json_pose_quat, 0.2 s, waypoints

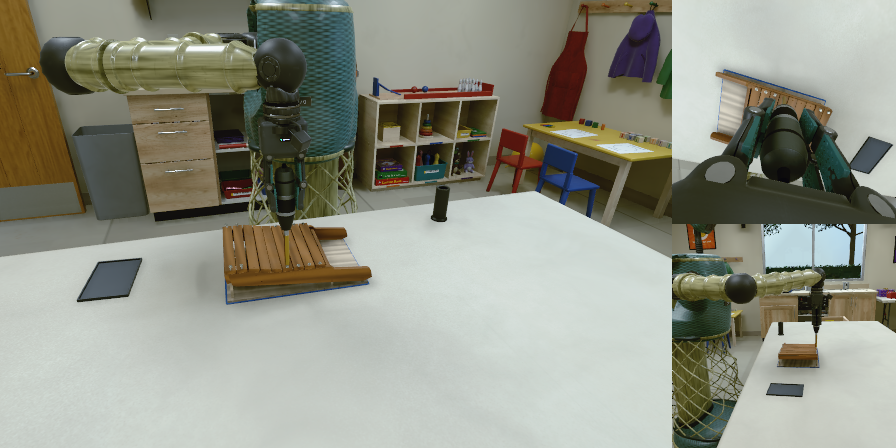R 749 -32 218, 0 0 -100, 18 -98 0, 35. Base. Camera 1463 4 517, -89 8 -45, 8 100 2
{"arm": {"position": [0.749, -0.032, 0.218], "rotation": [0.001, 0.996, 0.093, 0.001], "gripper": 0.035}, "base": [0.000, 0.000, 0.000]}

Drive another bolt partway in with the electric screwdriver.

{"arm": {"position": [0.748, -0.032, 0.219], "gripper": 0.025}}
